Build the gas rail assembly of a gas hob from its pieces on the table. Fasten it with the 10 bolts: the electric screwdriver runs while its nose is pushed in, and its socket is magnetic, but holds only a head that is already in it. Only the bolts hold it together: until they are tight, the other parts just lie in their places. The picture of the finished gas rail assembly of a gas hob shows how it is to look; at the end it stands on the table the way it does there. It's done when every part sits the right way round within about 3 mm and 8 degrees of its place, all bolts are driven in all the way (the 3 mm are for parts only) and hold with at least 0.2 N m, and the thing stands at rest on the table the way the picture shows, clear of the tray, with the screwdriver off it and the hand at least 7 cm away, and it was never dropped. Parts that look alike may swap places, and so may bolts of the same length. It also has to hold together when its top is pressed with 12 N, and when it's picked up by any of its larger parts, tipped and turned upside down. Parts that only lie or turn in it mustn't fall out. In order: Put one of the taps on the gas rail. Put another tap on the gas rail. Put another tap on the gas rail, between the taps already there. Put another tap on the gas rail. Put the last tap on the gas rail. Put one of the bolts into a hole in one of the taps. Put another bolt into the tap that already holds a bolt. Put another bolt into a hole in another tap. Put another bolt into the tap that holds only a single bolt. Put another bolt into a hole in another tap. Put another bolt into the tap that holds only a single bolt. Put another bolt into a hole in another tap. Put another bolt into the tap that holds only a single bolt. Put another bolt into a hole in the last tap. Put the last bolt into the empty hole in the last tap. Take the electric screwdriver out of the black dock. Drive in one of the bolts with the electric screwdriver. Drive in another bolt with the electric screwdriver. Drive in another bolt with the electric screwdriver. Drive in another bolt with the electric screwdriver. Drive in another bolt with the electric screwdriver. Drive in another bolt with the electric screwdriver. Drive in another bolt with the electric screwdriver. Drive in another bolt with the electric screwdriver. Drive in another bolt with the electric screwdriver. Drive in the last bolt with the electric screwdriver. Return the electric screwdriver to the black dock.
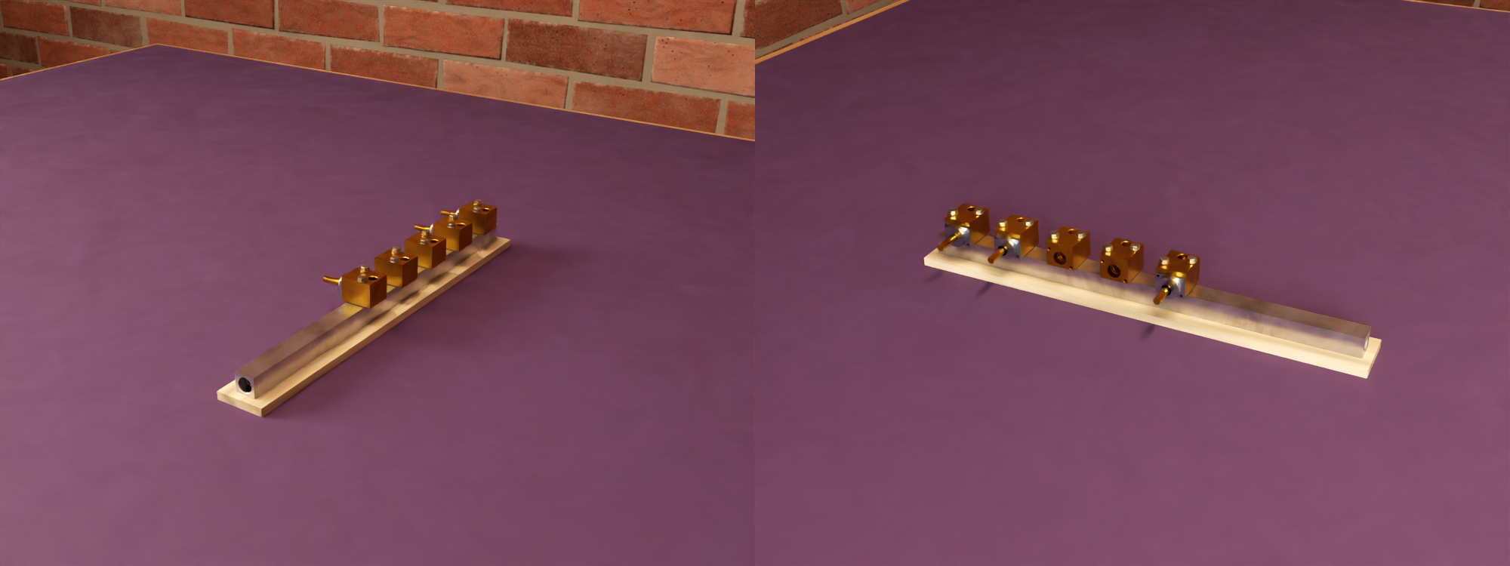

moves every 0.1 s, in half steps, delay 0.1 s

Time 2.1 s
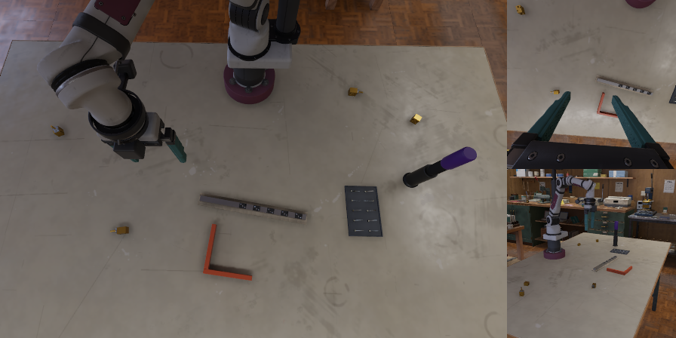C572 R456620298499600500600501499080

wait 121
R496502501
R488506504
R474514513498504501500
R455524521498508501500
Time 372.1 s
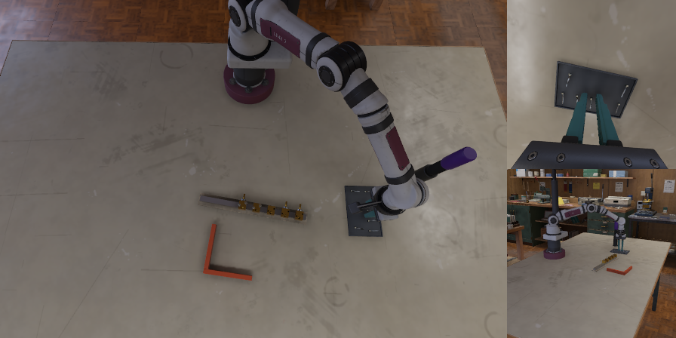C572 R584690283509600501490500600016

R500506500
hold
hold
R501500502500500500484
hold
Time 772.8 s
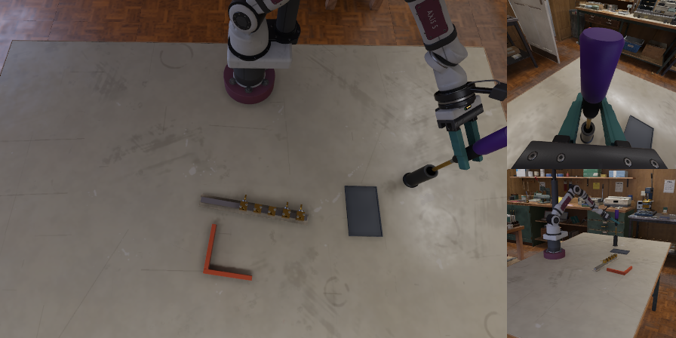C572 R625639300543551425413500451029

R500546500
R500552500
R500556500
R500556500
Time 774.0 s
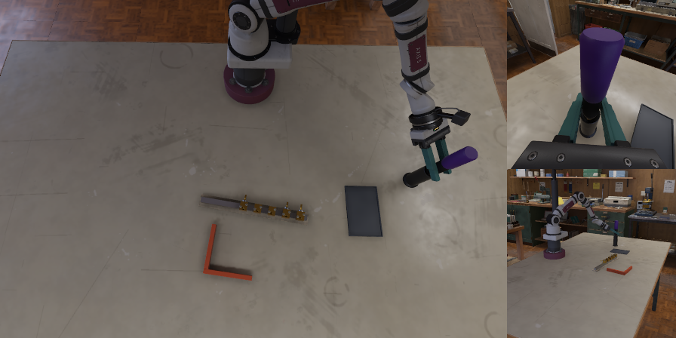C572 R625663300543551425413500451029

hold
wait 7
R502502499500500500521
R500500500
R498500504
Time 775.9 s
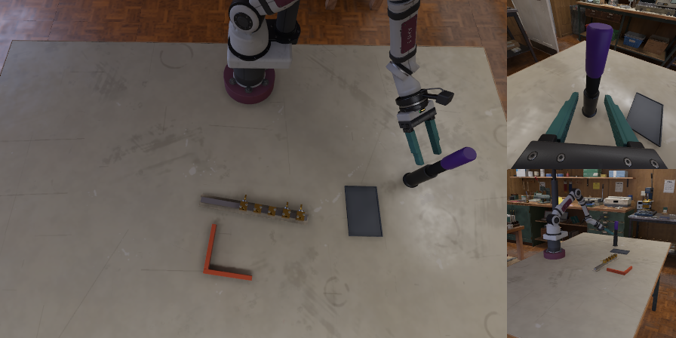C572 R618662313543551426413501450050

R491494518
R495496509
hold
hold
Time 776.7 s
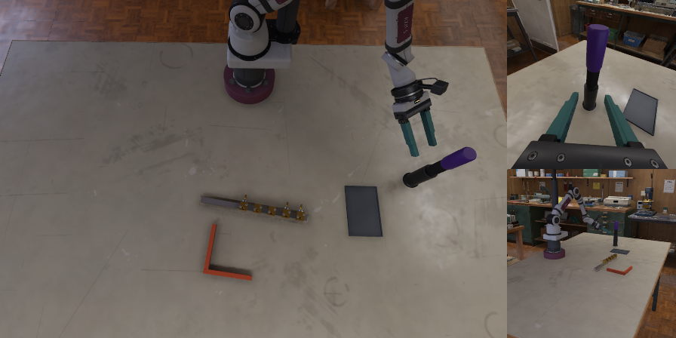C572 R615660317543551425413500451050

hold
hold
hold
hold
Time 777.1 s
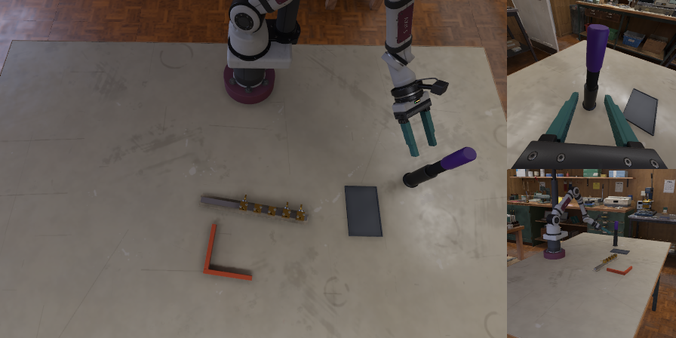C572 R615660317543551425413500451050

done
